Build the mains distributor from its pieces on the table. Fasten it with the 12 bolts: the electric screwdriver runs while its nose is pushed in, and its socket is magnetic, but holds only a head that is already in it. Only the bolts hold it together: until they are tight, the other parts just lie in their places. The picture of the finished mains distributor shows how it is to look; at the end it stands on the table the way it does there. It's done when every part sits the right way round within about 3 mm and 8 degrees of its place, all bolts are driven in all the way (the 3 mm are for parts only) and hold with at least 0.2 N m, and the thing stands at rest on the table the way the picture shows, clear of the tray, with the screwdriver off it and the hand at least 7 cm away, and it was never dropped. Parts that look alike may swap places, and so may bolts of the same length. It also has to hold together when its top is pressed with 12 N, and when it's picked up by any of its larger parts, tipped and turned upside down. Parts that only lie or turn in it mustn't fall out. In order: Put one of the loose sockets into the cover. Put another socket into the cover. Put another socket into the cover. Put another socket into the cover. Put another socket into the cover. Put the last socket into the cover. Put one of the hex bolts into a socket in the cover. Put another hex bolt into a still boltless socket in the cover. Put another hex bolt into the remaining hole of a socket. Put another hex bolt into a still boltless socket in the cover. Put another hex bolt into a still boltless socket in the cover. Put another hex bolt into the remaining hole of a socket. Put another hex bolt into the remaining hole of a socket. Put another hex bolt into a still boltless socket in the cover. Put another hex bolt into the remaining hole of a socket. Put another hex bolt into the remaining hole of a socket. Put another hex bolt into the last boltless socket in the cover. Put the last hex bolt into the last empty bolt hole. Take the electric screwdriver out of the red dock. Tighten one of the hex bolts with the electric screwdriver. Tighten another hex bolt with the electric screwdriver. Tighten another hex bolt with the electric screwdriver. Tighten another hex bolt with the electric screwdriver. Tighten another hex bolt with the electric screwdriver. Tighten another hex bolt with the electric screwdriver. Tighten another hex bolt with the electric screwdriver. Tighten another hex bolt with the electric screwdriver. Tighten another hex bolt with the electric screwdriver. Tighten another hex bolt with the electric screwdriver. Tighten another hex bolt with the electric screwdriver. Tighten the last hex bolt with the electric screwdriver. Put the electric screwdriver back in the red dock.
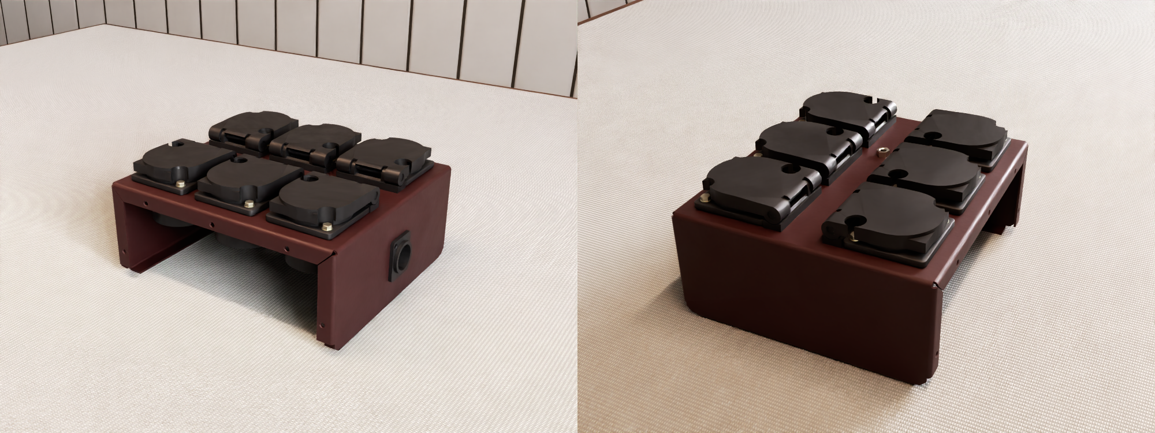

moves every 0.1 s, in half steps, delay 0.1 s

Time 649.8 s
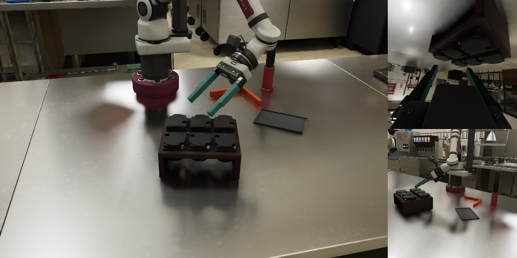C531 R507600450434562458557506418072

R572484589530508471500
R571482592529506469500
R571480594529504467500
R570478596528504465500
R568478597528504465500
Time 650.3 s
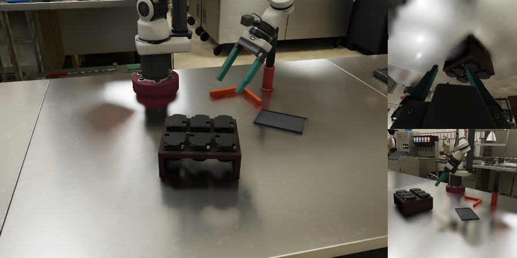C531 R526595473453586480556511418072

R565480602529504464500
R559480605528502462500
R555478606527500461500
R552474606526500459500
R552474606526502459500
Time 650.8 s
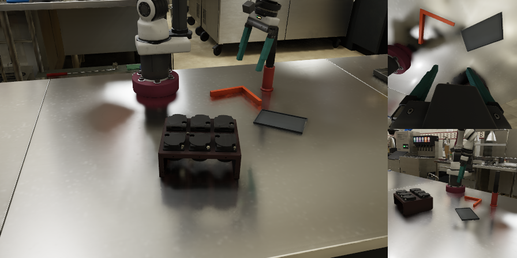C531 R543589503488599503560509420072

R551472607526502459500
R549468608526500459500
R546468608524500458500
R542474606524502458500
R537484595521504463500
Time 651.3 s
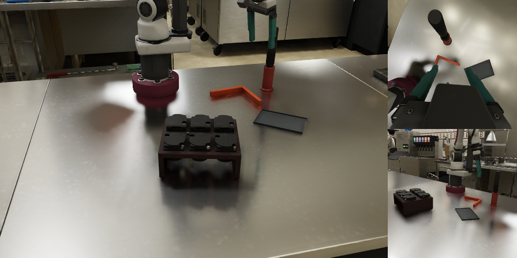C531 R555583529521596520562503422072

R533498577518502471500
R530518556511502480500
R528536539508502488500
R522544526
R517542517
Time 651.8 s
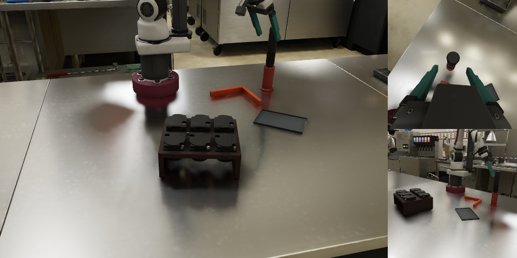C531 R564587545539587530561499421072

R511530509
R504514505
hold
hold
hold
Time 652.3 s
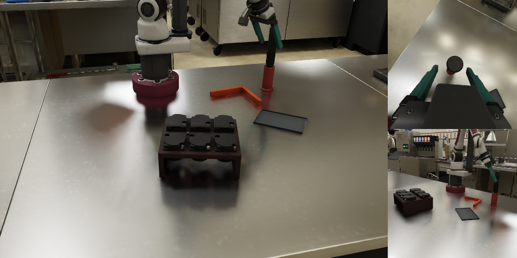C531 R566592547540587530561500421072

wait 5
R505514503
R509532508500500500480
R515542511
R517542514
R515532511
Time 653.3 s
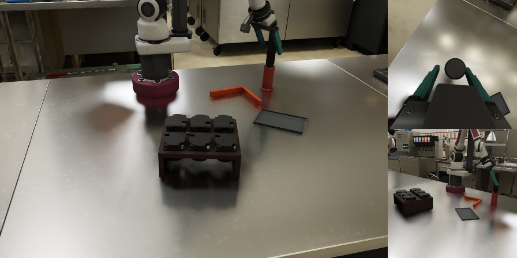C531 R569601550539587530561500421052

R508518506
R504508502
hold
hold
R500500500499500498460
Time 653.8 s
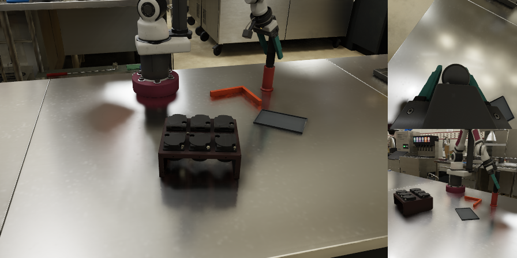C531 R570602550540587530561500421052

R500500500500500500460
R500500500500500500460
R500500500500500500460
hold
hold
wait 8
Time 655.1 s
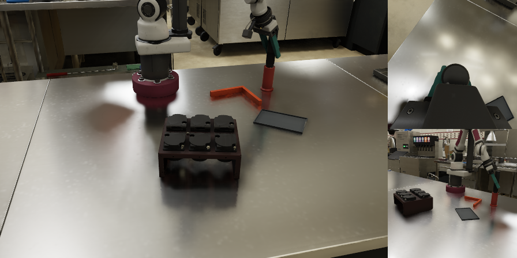C531 R570602550540587530561499421030

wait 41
R500486500
R498466501
R501442502
R503428500
R503422500
R503420497
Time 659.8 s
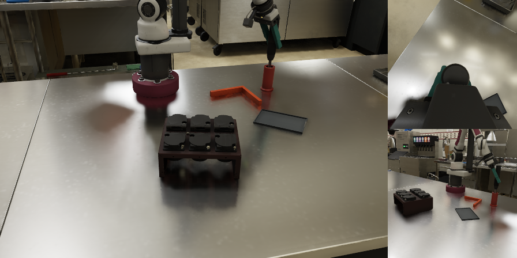C531 R570590550540587530561499421030

R501428486502502499500
R497440469500508500500
R491458444500512500500
R487476424500516500500
R483488407500520500500
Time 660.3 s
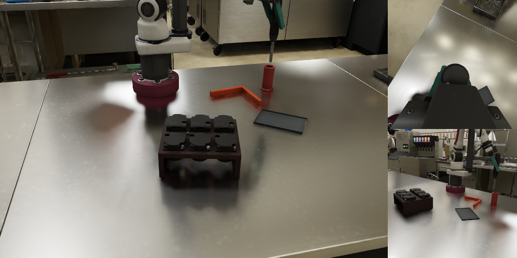C531 R568574539542587527554500416030

R479494394497524500500
R477498391497524500500
R474500390498524501500
R468500390498524501500
R465498390497524500500
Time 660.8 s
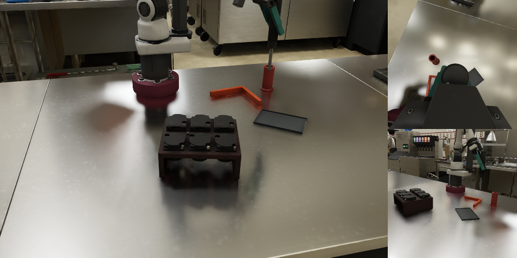C531 R562574514546587519537500407030

R464498391497524500500
R462498392498524501500
R461498394498524501500
R456500395498524501500
R455502396497524500500
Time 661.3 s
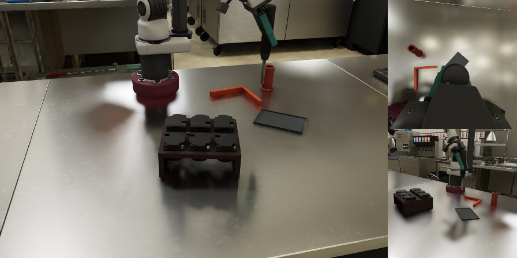C531 R550573483549587507515500401030

R453500397497524500500
R452498399498524501500
R448498400498524501500
R445500403497524500500
R443502407497524500500
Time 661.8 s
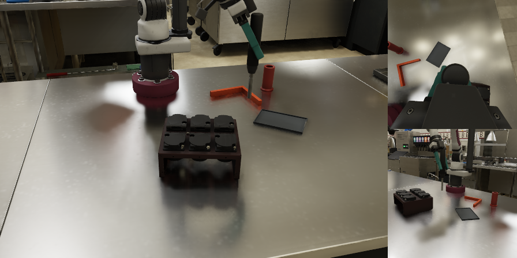C531 R536573457550587497494499400030

R450506419498520501500
R459512432498516501500
R472518453497512500500
R482520470497508500500
R491514487
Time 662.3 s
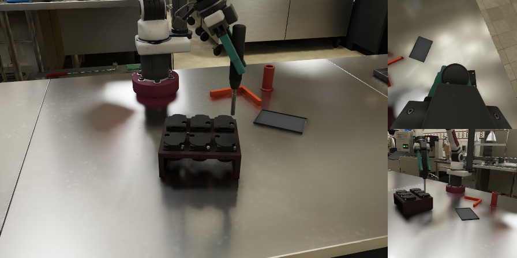C531 R527577442549587490482499402030

R496508495500502500500
R500506500
R502506499
hold
R500500500
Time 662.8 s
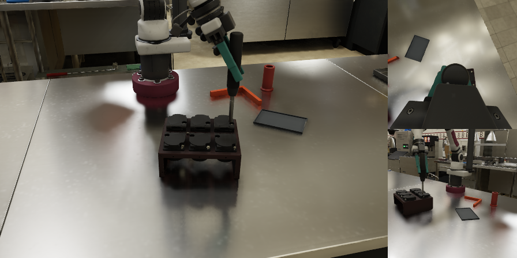C531 R526579441549587489480499402030

hold
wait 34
R503498503
R507500505
R505502503
R504504502
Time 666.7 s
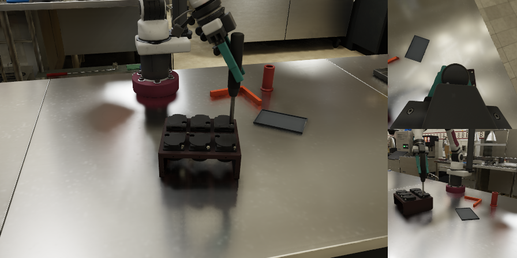C531 R527580442549587489480498402030

R501504502
R500504500
R500504500
R500506500
R500508500
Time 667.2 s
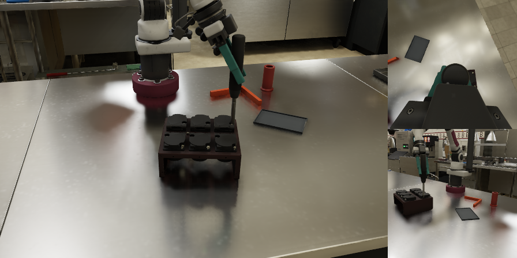C531 R528581442549587489480499402030

R500508500
R499508498
R497508497
R496510495
R497512497
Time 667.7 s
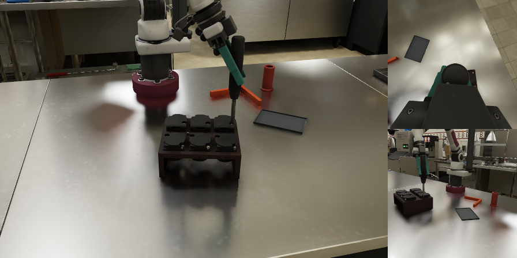C531 R527582442549587490481499402030

R500510500
R501512502
hold
R500508500
hold
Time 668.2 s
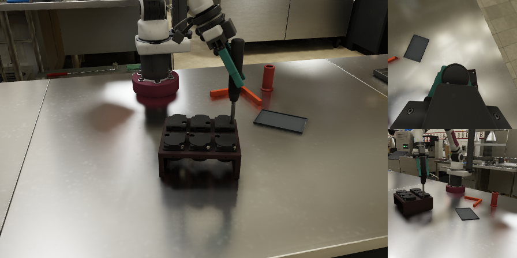C531 R527583442549587489480499402030

R502508499
hold
R500510500
hold
hold
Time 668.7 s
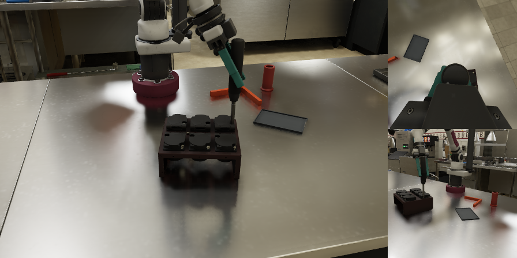C531 R527583442549587489480499402030

hold
hold
hold
R500512500
hold
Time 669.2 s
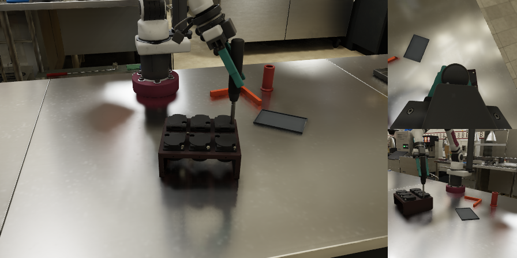C531 R527583442549587489480499402030

hold
hold
R500514500
hold
R500498500500500500500
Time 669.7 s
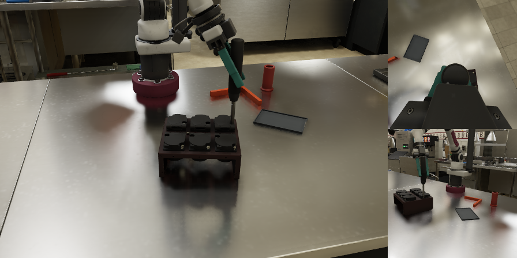C531 R527583442549586489480499402030

hold
hold
hold
hold
hold
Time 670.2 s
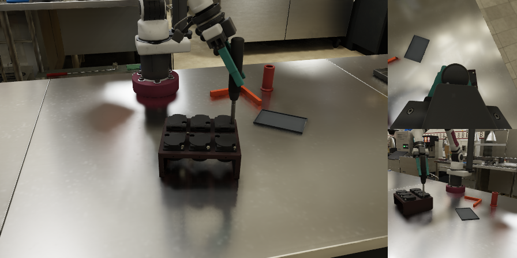C531 R527582442549586489480499402030

hold
hold
R499498498
R497492500
R500488500498500501500
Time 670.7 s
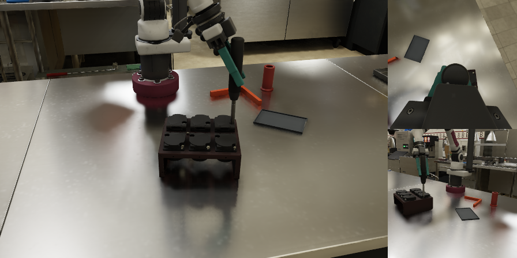C531 R527582442549586489480499402030

R500484500
R500488500
R500492500
R500496500
hold
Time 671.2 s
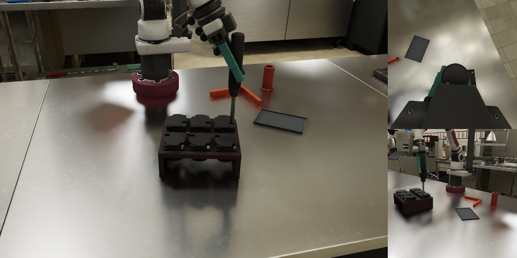C531 R527579442549587489480498402030

R497500500
hold
hold
hold
hold
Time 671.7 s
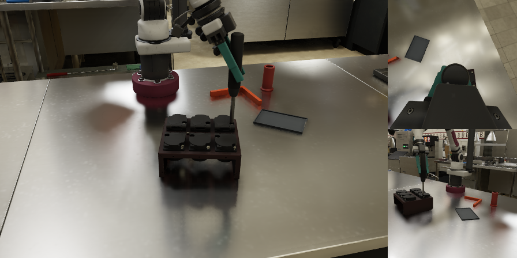C531 R527579442549587489480498402030

hold
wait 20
R503502500
R503504500
R501506502
R500506500
